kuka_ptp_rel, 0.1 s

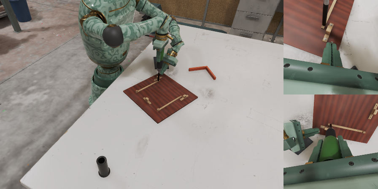R joints 120 38 -99 110 135 -104 104, 482 -150 178, 0 0 -100, -1 -100 0, 36. L joints 74 19 -79 88 113 -66 147, 474 -77 23, -19 -69 -70, -96 27 0, 2. Torso joints 215. Base. Camera 815 -1074 792, -32 66 -68, 90 44 0

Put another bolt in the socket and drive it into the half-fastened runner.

R: PTP_REL {A1 1.01, A2 0.36, A3 0.27, A4 0.10, A5 1.15, A6 -0.39, A7 -0.06}
R: GRIP(0.8)
L: PTP_REL {A1 -0.02, A2 -0.03, A3 0.01, A4 -0.09, A5 0.04, A6 -0.02, A7 -0.06}
L: GRIP(0.0)
